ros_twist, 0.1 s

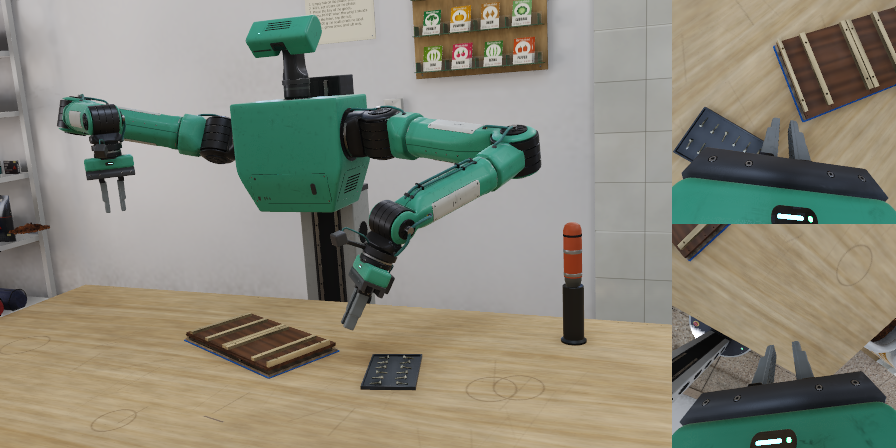R 481 -292 272, -1 0 -100, 70 -71 -1, 24. L 605 368 75, 27 -39 -88, -81 -58 0, 13. Base. Camera 1797 938 528, -88 -43 -19, -42 90 -8

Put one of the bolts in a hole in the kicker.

right_twist: {linear: {x: 0.000, y: 0.000, z: 0.000}, angular: {x: 0.00, y: 0.00, z: 0.00}}
right_gripper: {position: 0.024}
left_twist: {linear: {x: 0.003, y: 0.216, z: -0.034}, angular: {x: -0.33, y: -0.22, z: -0.38}}
left_gripper: {position: 0.013}
cmd_vel: {linear: {x: 0.000, y: 0.000}, angular: {z: 0.00}}
